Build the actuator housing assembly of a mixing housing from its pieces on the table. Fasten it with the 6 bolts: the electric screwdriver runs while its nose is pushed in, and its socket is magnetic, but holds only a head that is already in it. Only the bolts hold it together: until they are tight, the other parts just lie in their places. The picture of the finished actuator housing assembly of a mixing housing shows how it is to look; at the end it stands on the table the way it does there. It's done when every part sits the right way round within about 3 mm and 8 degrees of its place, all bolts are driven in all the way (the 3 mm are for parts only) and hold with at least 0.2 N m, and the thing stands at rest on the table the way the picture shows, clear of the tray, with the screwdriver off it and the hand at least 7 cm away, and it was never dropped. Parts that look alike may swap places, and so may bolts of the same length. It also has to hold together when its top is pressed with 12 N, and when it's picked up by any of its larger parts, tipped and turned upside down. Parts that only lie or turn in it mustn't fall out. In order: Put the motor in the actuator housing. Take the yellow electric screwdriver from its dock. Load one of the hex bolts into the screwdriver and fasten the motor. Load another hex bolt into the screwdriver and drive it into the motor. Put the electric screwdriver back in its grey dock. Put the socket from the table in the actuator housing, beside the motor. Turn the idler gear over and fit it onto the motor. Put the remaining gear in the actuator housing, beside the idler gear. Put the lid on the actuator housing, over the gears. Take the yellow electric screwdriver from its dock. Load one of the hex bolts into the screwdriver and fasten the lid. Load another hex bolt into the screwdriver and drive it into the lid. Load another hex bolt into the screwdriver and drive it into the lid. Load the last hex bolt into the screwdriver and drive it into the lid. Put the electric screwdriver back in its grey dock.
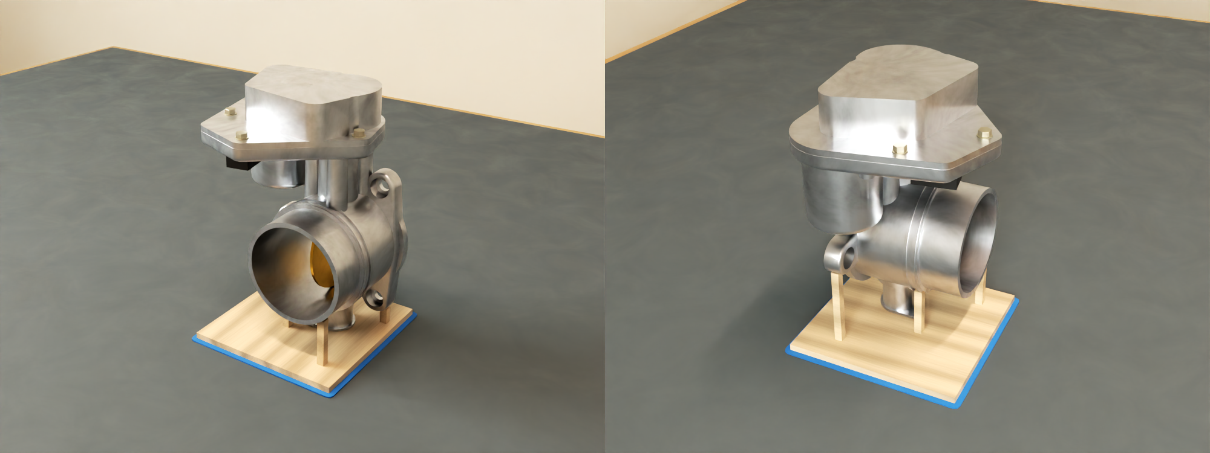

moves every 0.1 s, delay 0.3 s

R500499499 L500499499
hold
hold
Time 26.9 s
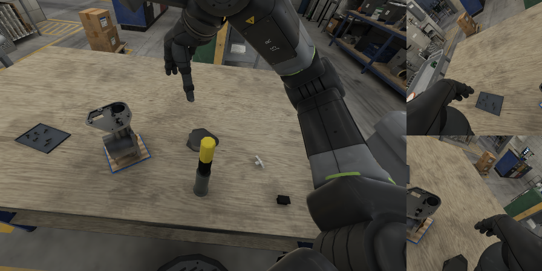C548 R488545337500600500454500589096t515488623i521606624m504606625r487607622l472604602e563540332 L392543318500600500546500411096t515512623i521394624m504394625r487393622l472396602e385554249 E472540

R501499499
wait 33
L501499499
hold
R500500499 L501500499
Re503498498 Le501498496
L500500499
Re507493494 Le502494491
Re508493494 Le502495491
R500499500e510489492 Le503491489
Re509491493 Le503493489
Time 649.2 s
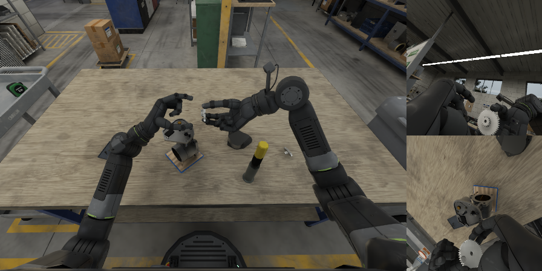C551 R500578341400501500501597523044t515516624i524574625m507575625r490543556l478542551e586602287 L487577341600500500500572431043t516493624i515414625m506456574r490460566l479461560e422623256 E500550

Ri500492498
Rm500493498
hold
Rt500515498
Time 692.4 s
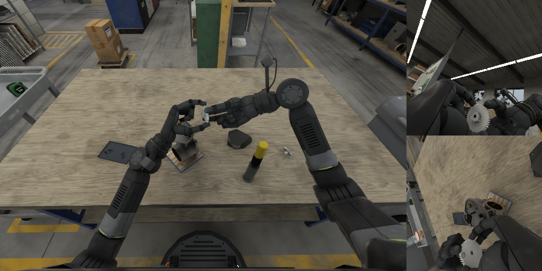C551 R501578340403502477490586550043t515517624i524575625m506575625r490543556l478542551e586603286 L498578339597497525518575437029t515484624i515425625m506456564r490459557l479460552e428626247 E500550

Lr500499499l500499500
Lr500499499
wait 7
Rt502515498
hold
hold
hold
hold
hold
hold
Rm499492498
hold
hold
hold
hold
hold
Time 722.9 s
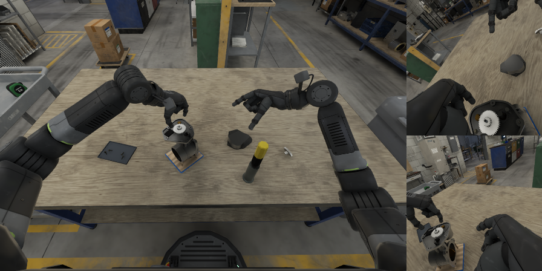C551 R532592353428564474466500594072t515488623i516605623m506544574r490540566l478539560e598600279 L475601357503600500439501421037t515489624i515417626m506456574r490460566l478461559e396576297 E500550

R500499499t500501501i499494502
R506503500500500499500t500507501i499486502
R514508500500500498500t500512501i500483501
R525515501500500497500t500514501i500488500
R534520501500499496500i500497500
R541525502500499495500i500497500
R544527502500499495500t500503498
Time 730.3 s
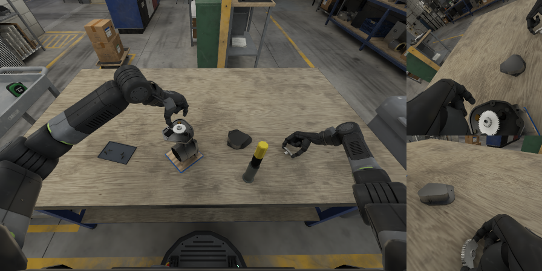C551 R596652357450581470464511592029t515516624i515575625m507544565r490541558l479540552e603594280 L475601357503600500439501421037t515489624i515417626m506456574r490460566l478461559e396576297 E500550

Rr500501499
Rr500502499l500501500
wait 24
R499494499
R499488499
R500480499
R500475499t501522496
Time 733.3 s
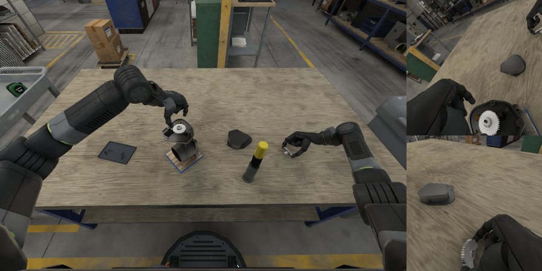C551 R596652357450581470464511592029t515516624i515575625m507545563r490543556l478542551e603594280 L475601357503600500439501421037t515489624i515417626m506456574r490460566l478461559e396576297 E500550

R500468500
R499463500
R499464500
R499472499
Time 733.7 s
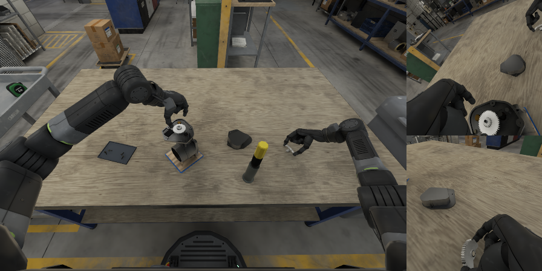C551 R596645357450581470464511592029t515516624i515575625m507545563r490543556l478542551e606594277 L475601357503600500439501421037t515489624i515417626m506456574r490460566l478461559e396576297 E500550

R499483499500501500500
hold
hold
R499498499
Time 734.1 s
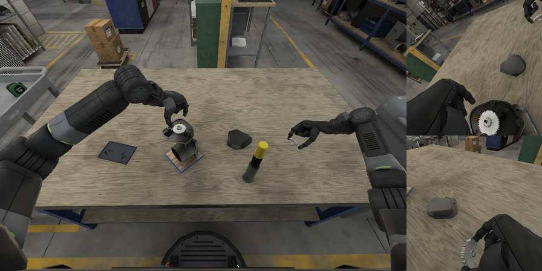C551 R597634357450581470464511592029t514516624i515575625m507545563r490543556l478542551e608592276 L475601357503600500439501421037t515489624i515417626m506456574r490460566l478461559e396576297 E500550

R499498499
hold
B500504500
B500515500
B500531500
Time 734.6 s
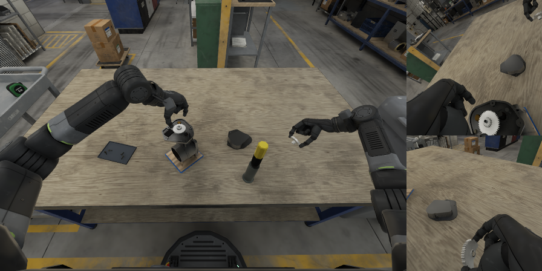C551 R596632357450581471465511593029t514516624i515575625m507545563r490543556l478542551e609592275 L475601357503600500439501421037t515489624i515417626m506456574r490460566l478461559e396576297 E500550

B500546500
B500555501
B500558501
B500555500
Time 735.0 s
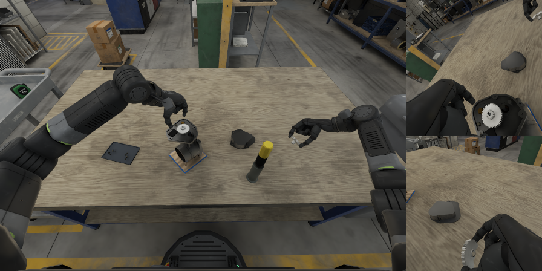C551 R595633357449581471465511593029t514516624i515575625m507545563r490543556l478542551e608592275 L473601357502600500439501421037t515489624i515417626m506456574r490460566l478461559e395576297 E500550

B500545500
B500531500
B500514500
hold
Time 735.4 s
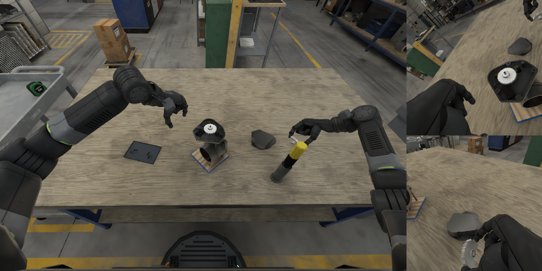C551 R597632357450582471465512593029t514516624i515575625m507545563r490543556l478542551e611592275 L475601357503600500439502421037t515489624i515417626m506456574r490460566l478461559e398576297 E500550

hold
hold
hold
hold
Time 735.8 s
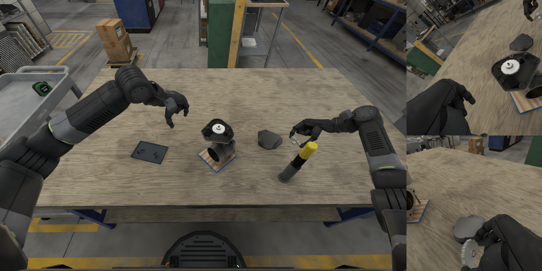C551 R597633357449581471465511593029t514516624i515575625m507545563r490543556l478542551e609591276 L475601357502600500439501421037t515489624i515417626m506456574r490460566l478461559e396576297 E500550

hold
hold
hold
hold
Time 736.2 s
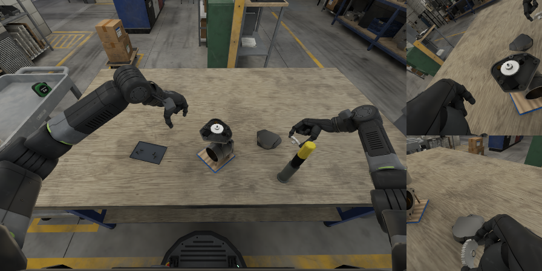C551 R597632357450581471465511593029t514516624i515575625m507545563r490543556l478542551e609592275 L475601357503600500439501421037t515489624i515417626m506456574r490460566l478461559e396576297 E500550

hold
hold
hold
hold
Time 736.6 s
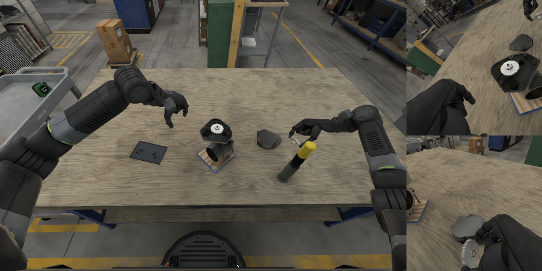C551 R596632357450581471465511593029t514516624i515575625m507545563r490543556l478542551e609592275 L475601357503600500439501421037t515489624i515417626m506456574r490460566l478461559e395576297 E500550

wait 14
Rt502522496
hold
hold
hold
hold
hold
hold
hold
hold
hold
hold
R495496499501501498500 L496498499499499497500
R487491498501501495500 L492497498497498494500
R476484497502502491500 L486494498493496488500
R465477497503504487500 L481492497490494483500
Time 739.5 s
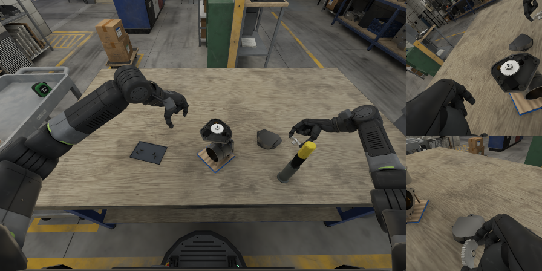C551 R596632357450581471465511593029t514516624i515575625m507545563r490543556l478542551e609592275 L475601357503600500439501421037t515489624i515417626m506456574r490460566l478461559e395576297 E500550

R456472496505505484500 L476490497488492479500
R450469495505505482500 L474490496487491477500
R447468494505505482500 L472489497486491475500
R446467495505506482500 L472489497486491474500
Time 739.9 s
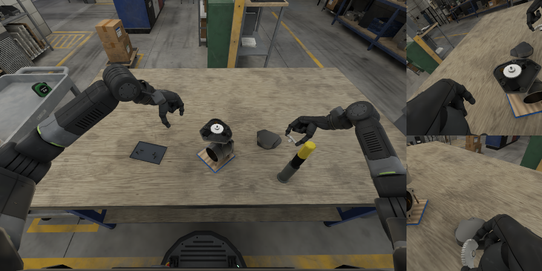C551 R587627356460588475470513595029t514516624i515575625m507545563r490543556l478542551e611593269 L470599356520598491445503417037t515489624i515417626m506456574r490460566l478461559e389578291 E500550

R446468495506506481500 L473490497486491475500
R446469496506506481500 L476491496487491478500
R447470495505505481500 L481492496490493482500
R448471495505506481500 L486494497493495487500
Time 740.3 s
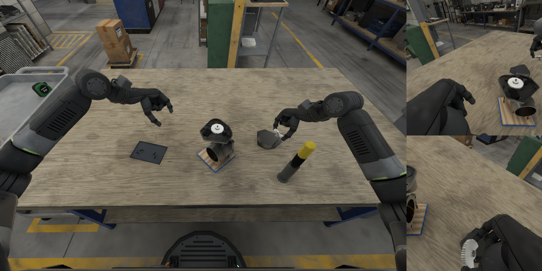C551 R568615355482597484480512597029t514516624i515575625m507545563r490543556l478542551e610592273 L461595355552583478456504410037t515489624i515417626m506456574r490460566l478461559e382581281 E500550

R447475495505506480500 L492496498496497492500
R445482495505506480500 L497498498498499496500
R446488496504505481500
R450492497504505484500e452485536
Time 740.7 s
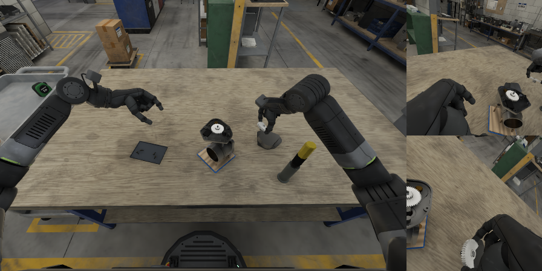C551 R552605354503600491489509599029t514516624i515575625m507545563r490543556l478542551e602591285 L456592354570567475465501406037t515489624i515417626m506456574r490460566l478461559e380582276 E500550

R454495497504504485500e465464536
R457501497504504486500e472450536
R462508497503503487500e472449531
R475516497502502492500e479467519
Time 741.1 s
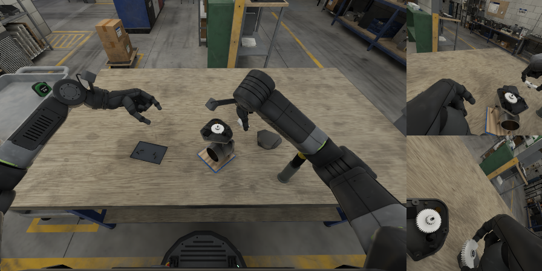C551 R530599353529596497500504600029t514516624i515575625m507545563r490543556l478542551e580584304 L455591354572564474465501406037t515489624i515417626m506456574r490460566l478461559e380583275 E500550

R489517497501501497500e491482508
R500513498
L502498499
Rt503521496
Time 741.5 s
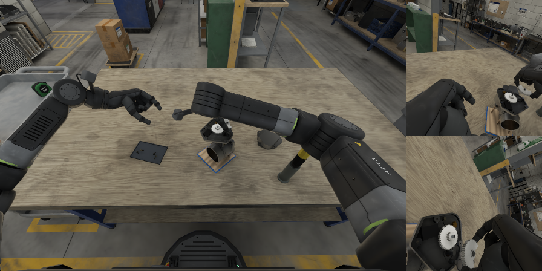C551 R517603352544590500504499600029t514516624i515575625m507545562r490543556l478542551e573569312 L455591353572564474465501406037t515489624i515417626m506456574r490460566l478461559e380583275 E500550

hold
hold
Rt501521496
hold
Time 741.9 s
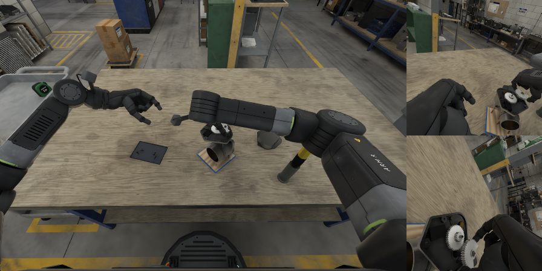C551 R517606352543590499504499600029t515516624i515575625m507545562r490543556l478542551e573569312 L455591354572564474465501406037t515489624i515417626m506456574r490460566l478461559e380583275 E500550

hold
hold
hold
hold
hold
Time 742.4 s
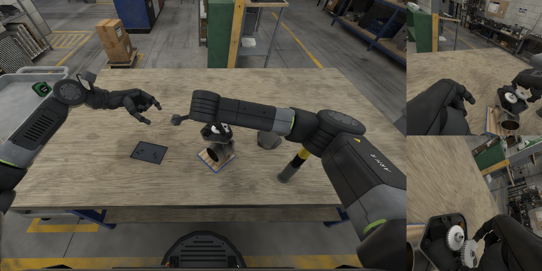C551 R517606352543590499504499600029t515516624i515575625m507545562r490543556l478542551e573569312 L455591354572564474465501406037t515489624i515417626m506456574r490460566l478461559e380583275 E500550

hold
hold
Rt500521496
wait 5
Rt502521496
hold
hold
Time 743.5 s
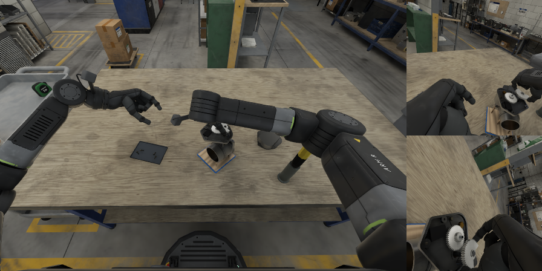C551 R517606352543590499504499600029t514516624i515575625m507545562r490543556l478542551e573569312 L455591354572564474465501406037t515489624i515417626m506456574r490460566l478461559e380583275 E500550

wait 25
R502501499501500502500
R503503498501501503500
hold
hold
hold
hold
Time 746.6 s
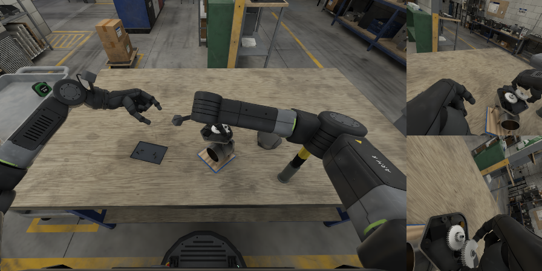C551 R518607352541591500504498600029t514516624i515575625m507545562r490543556l478542551e574570312 L455591354572564474465501406037t515489624i515417626m506456574r490460566l478461559e380583275 E500550

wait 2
R501500500
R501503500
R501505500
R501505499
R502506499
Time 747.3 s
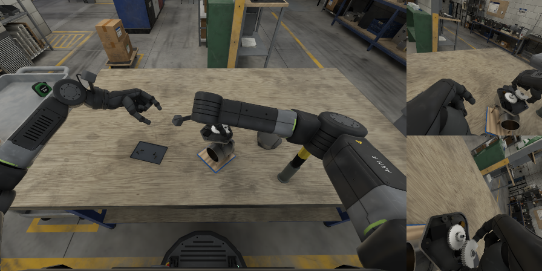C551 R518607352541591500505498600029t514516624i515575625m507545562r490543556l478542551e574571312 L455591354572564474465501406037t515489624i515417626m506456574r490460566l478461559e380583275 E500550

R501499499
R502498499
Rt504521496
hold
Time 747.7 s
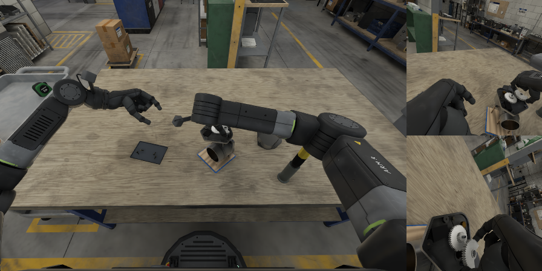C551 R517608353541591500505498600029t513516624i514575625m507545562r490543556l478542551e574571312 L455591354572564474465501406037t515489624i515417626m506456574r490460566l478461559e380583275 E500550

Rt502521496
hold
hold
hold
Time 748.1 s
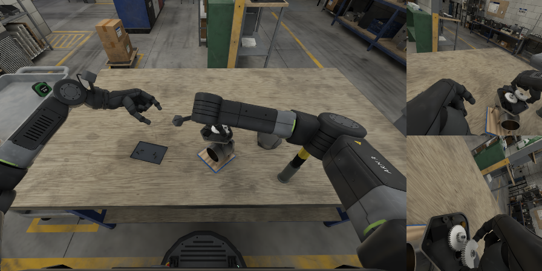C551 R518607352541591499505499600029t515516624i515575625m507545562r490543556l478542551e574571311 L455592354572564474465501406037t515489624i515417626m506456574r490460566l478461559e380583275 E500550

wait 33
Rt501521496
hold
hold
hold
Ri503479495
hold
Rt502521496
hold
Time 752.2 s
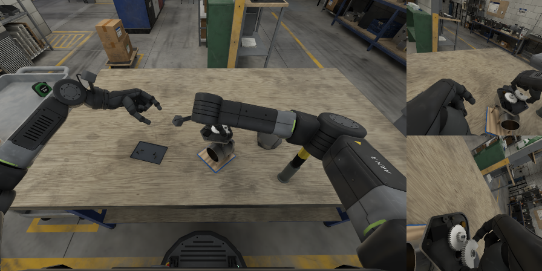C551 R518607352541591499505499600029t514516624i515575625m507545562r490543556l478542551e574571312 L455591354572564474465501406037t515489624i515417626m506456574r490460566l478461559e380583275 E500550

R501500498
hold
R502499498
hold
R501499499
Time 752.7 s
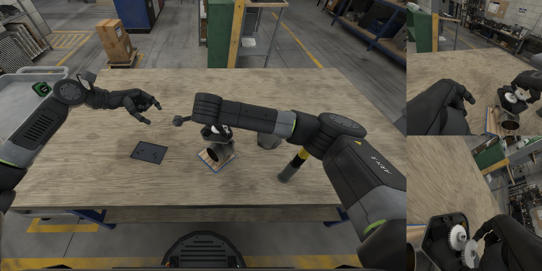C551 R518608352541591500505498600029t514516624i515575625m507545562r490543556l478542551e574571311 L455591354572564474465501406037t515489624i515417626m506456574r490460566l478461559e380583275 E500550

hold
R500500499
R501500499
R501501499
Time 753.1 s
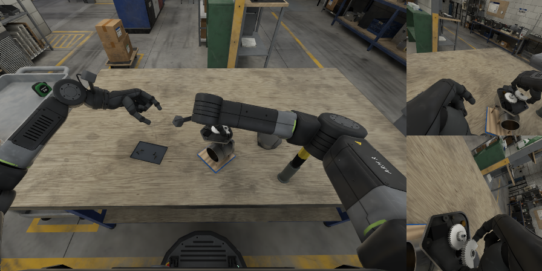C551 R518608352541591499505499600029t514516624i515575625m507545562r490543556l478542551e574571311 L455591354572564474465501406037t515489624i515417626m506456574r490460566l478461559e380583275 E500550

hold
R501500498t503521496
hold
R501500499
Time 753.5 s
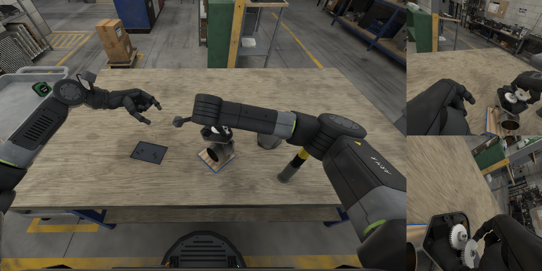C551 R518608352541591500505499600029t514516624i515575625m507545562r490543556l478542551e574571311 L455591354572564474465501406037t515489624i515417626m506456574r490460566l478461559e380583275 E500550

Rt501521496
R502501499
hold
R501500499
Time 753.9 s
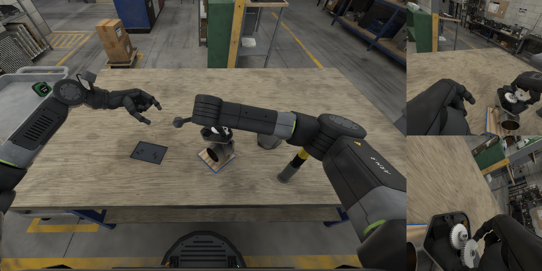C551 R518609352541591500505499600029t515516624i515575625m507545562r490543556l478542551e574571311 L455591354572564474465501406037t515489624i515417626m506456574r490460566l478461559e380583275 E500550

hold
hold
hold
hold
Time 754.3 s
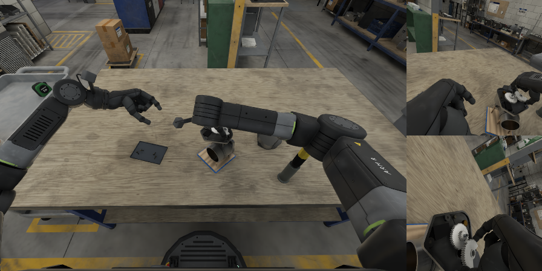C551 R518609352541591500505499600029t515516624i515575625m507545562r490543556l478542551e574572311 L455592354572564474465501406037t515489624i515417626m506456574r490460566l478461559e380583275 E500550

hold
Re487547483
hold
R502503498
R502502499
R502505499t502521496
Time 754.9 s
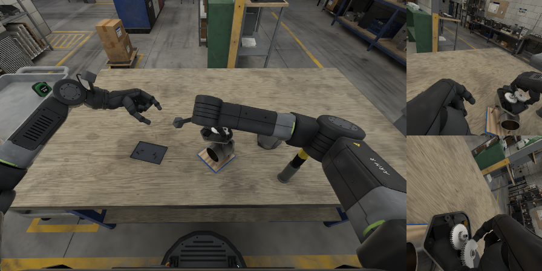C551 R517608352541591500504498600029t515516624i515575625m507545562r490543556l478542551e573576310 L455591354572564474465501406037t515489624i515417626m506456574r490460566l478461559e380583275 E500550

R502504499
R501504499
R501504499t502521496
R501504499
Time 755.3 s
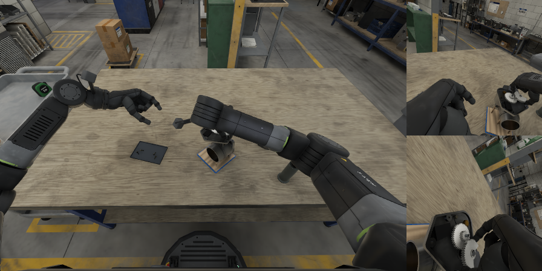C551 R518610352541591500505498600029t515516624i515575625m507545562r490543556l478542551e571584307 L455592354572564474465501406037t515489624i515417626m506456574r490460566l478461559e380583275 E500550

hold
hold
hold
hold
